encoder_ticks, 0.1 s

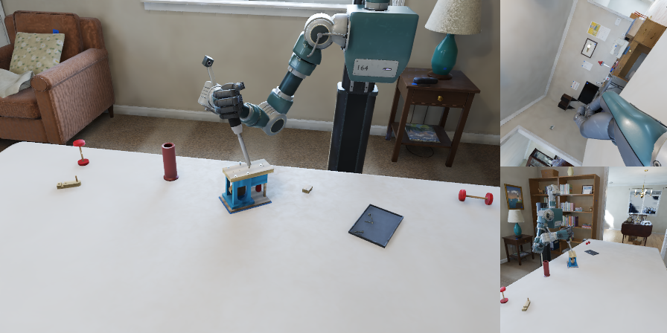R joints 2 24 40 108 108 -58 37, 479 -334 319, 34 89 29, 93 -37 6, 0, tips 35 65 102, 21 41 65, 5 39 66, -9 34 66, -22 30 63. Torso joints 649. Base. Camera 1397 -197 662, -85 -12 -51, -15 99 1
2066,2318,2500,3282,3280,1388,2474,0,35,65,102,21,41,65,5,39,66,-9,34,66,-22,30,63,649,0,0,2048

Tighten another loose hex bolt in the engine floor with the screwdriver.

2064,2325,2490,3292,3264,1394,2480,0,34,68,100,21,46,55,5,45,54,-10,40,47,-23,41,47,649,0,0,2048
